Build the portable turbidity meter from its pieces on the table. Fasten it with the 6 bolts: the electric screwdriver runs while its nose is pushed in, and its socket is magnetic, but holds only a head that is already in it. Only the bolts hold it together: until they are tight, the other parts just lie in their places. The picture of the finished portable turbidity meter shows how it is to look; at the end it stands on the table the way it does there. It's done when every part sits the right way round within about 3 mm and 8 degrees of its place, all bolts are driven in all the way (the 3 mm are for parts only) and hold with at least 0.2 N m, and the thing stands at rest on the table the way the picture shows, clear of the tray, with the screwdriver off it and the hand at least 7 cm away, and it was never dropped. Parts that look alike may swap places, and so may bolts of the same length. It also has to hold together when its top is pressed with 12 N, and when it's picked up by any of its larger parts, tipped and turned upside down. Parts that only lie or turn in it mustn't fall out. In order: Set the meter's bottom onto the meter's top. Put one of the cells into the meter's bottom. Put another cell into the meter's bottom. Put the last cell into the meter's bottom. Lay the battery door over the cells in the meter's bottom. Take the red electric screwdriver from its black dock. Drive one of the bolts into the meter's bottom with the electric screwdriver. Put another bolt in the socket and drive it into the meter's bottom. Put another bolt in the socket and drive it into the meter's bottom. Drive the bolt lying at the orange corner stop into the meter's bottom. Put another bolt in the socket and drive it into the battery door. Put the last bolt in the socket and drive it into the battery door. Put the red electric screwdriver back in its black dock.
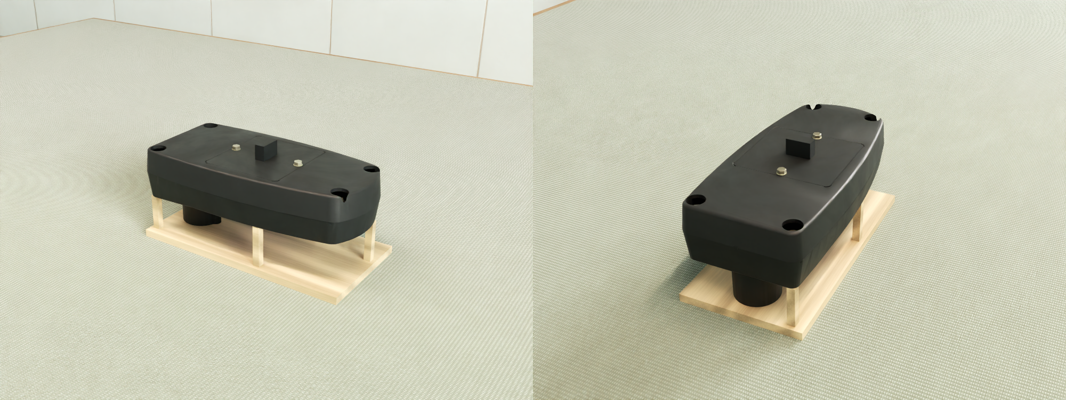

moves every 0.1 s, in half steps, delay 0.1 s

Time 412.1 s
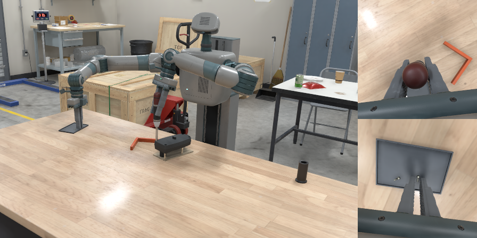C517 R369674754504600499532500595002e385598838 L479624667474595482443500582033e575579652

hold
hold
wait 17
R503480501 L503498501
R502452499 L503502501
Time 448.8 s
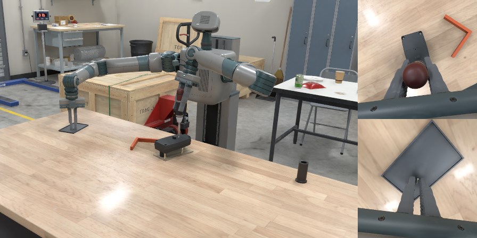C517 R363674743501600497596500529011e385602827 L504622679474595482443501582033e593579651

hold
hold
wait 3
Re503518497
hold
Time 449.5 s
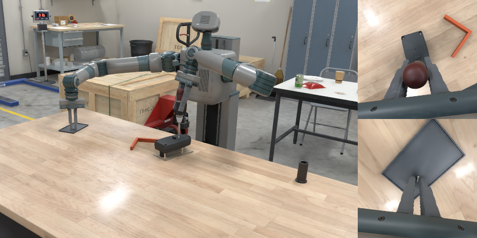C517 R363674742501600497596500529011e385603827 L504622679474595482443501582033e593579651

hold
hold
R503498501498500501489
hold
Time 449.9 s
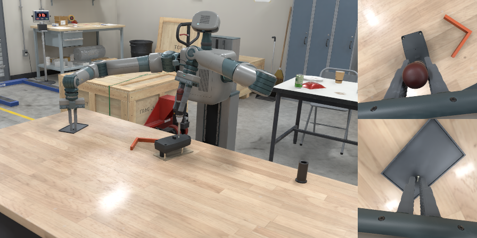C517 R363674742501600497596500529011e385604827 L504622679474595481443501582033e593579651

hold
R503498501500500500500
hold
hold
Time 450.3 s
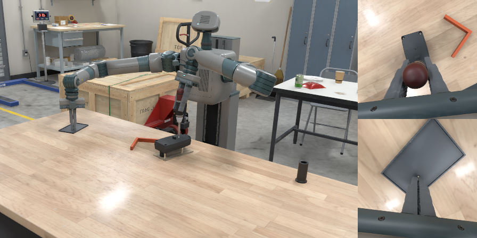C517 R364674742501600497596500529002e385604827 L504622679474595482443501582033e593579651

hold
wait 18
R500478500 L503498501
R500448500 L503502501
R511414494496490500500 L504506500
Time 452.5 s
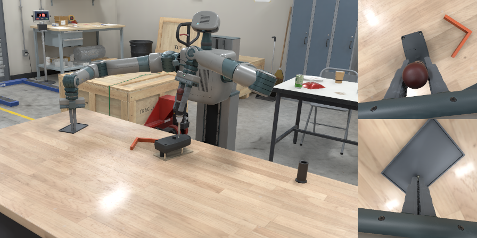C517 R363672742501600497596500529002e385603827 L504622679474595482443501582033e593579651

R529390487493478498500 L505508502
R557394476488456496500 L505508502
R587412465481438494500 L505510502
R605442456477422496500 L503510501
